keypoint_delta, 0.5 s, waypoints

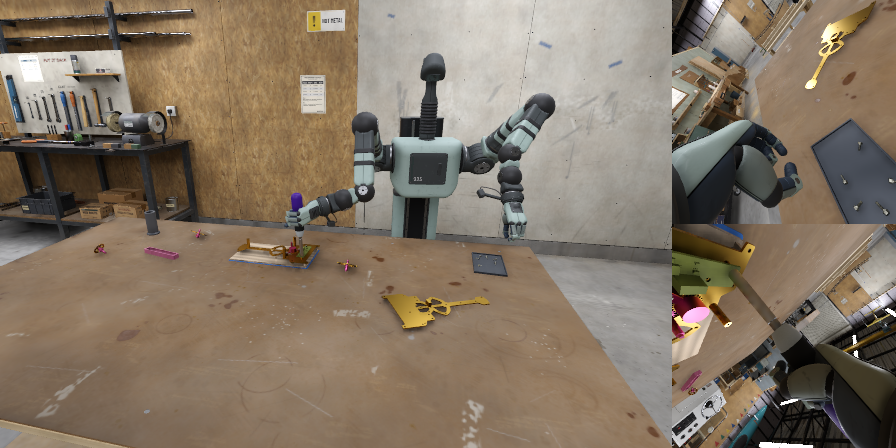R -167 373 1078, -96 11 24, -22 13 -97, 0, tips 29 54 86, 17 31 57, 4 30 57, -8 27 53. L 527 429 1031, 0 100 0, 5 0 100, 5, tips 14 -26 90, 15 -52 91, 6 -36 62, -9 -34 55. Base. Camera 526, 0 34 94, 100 0 0

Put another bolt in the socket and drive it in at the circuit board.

R501506500500498501500499501t499502499i502507490m501508493r499510490 L499500500501500495501500504t500500500i500500500m500500500r500500500 B500500500
